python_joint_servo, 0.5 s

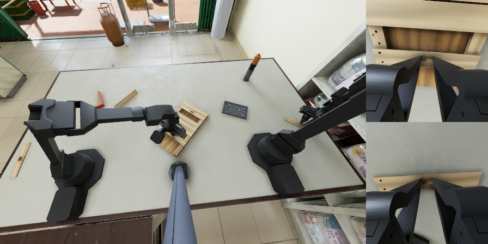R joints -62 1 132 0 47 -23, 192 -722 16, 0 0 -100, -63 -78 0, 17. L joints 73 29 85 -1 66 32, 198 21 34, 2 1 -100, -67 -74 -2, 17. Head -6 60. Camera -94 -6 652, 50 -5 -87, -10 -100 0
right.servo_j([-1.087, 0.026, 2.304, 0.000, 0.816, -0.403])
right.gripper.move(0.017)
left.servo_j([1.282, 0.506, 1.491, -0.021, 1.150, 0.551])
left.gripper.move(0.017)
head.move(-0.099, 1.047)

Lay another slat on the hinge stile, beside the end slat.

right.gripper.move(0.012)
left.servo_j([1.280, 0.508, 1.493, -0.021, 1.148, 0.551])
left.gripper.move(0.013)
